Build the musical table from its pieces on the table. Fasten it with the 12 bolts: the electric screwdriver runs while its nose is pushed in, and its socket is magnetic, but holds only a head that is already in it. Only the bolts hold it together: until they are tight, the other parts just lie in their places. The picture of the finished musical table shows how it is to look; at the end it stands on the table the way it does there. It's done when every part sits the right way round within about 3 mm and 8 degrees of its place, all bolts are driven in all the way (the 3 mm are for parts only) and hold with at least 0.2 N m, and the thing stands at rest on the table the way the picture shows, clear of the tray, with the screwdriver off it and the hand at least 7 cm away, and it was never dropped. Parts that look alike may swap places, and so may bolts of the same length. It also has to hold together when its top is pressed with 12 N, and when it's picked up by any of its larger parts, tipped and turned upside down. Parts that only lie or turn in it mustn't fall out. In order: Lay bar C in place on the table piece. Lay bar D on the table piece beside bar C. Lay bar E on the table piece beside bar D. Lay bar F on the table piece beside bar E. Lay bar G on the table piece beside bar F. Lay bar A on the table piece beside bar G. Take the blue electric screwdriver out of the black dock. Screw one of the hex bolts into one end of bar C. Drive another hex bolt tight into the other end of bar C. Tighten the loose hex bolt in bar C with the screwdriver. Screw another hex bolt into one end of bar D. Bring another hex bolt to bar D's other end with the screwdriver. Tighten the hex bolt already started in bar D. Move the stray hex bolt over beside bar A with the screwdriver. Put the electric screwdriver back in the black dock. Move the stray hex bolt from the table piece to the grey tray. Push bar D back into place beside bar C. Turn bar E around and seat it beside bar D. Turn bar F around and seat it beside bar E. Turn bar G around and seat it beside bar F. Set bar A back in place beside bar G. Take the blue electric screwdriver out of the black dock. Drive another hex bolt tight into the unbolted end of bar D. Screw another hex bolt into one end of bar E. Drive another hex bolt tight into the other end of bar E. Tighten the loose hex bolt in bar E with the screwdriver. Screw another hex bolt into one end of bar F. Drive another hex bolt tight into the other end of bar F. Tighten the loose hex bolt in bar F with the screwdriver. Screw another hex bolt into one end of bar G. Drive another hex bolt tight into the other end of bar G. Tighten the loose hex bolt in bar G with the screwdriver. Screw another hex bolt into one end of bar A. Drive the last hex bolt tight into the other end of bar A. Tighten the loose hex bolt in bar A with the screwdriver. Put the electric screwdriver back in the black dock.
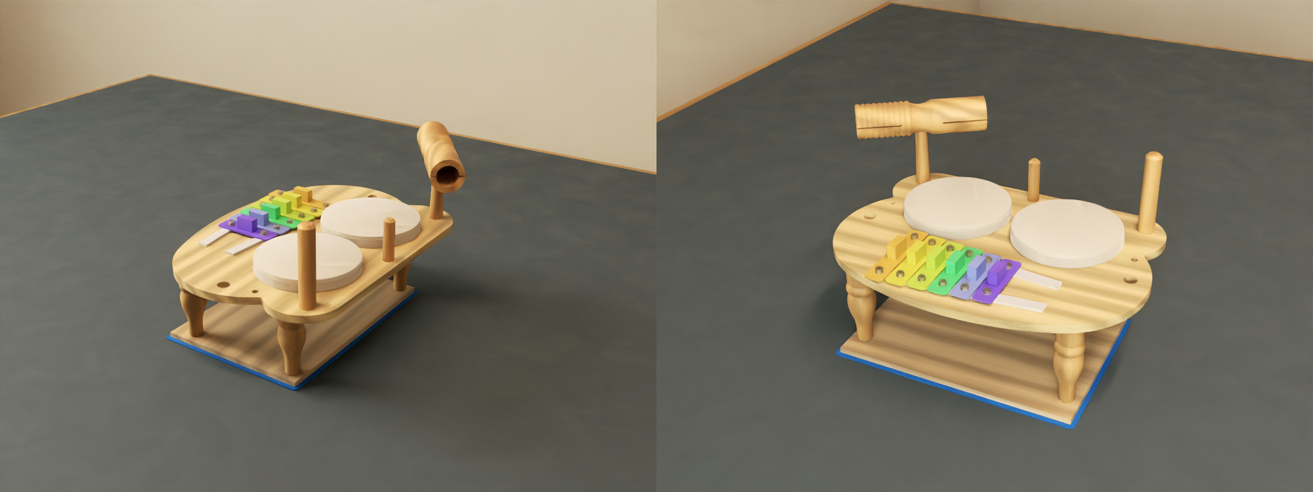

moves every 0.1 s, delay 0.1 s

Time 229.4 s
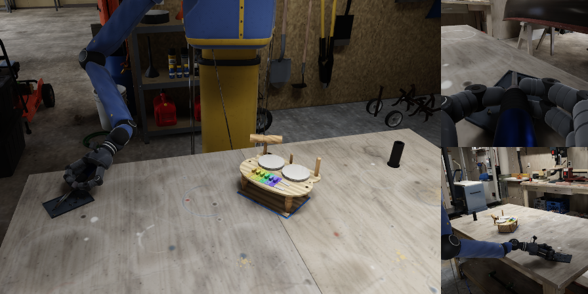C530 R370687505457529415411500546014t500479658i515515659m485516659e351618663

hold
Rm500485491
hold
hold
hold
hold
hold
hold
hold
Ri500488494
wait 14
Ri500488495
R501499499
R502500496
R502500495
R502500496
R502501496
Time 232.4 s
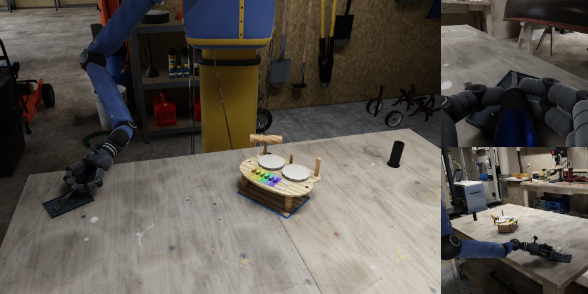C530 R371688503456529415411500546014t500479658i515515659m485516659e352620662

R502501497
R501501498
R502501499
R502501500
R502500501
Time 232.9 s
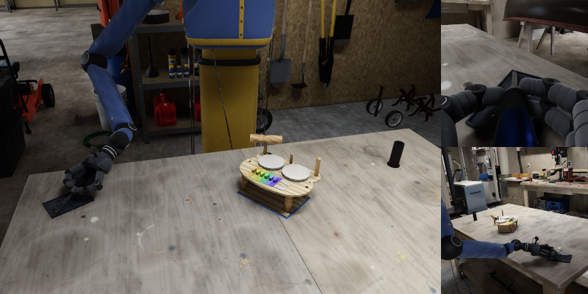C530 R371689501456529415411500546014t500479658i515515659m485516659e354621661

R502500501
R502500501500500500500
R501497501
hold
hold
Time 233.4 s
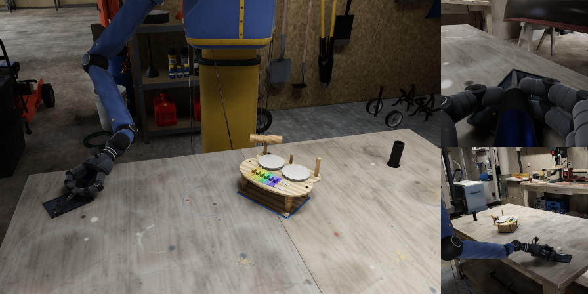C530 R371690501456528415411500546014t500479658i515515659m485516659e354622661

hold
hold
hold
hold
hold
hold
Rm500484491
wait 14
Rm500484490
hold
hold
hold
hold
R500498500
R500498499
R500499498
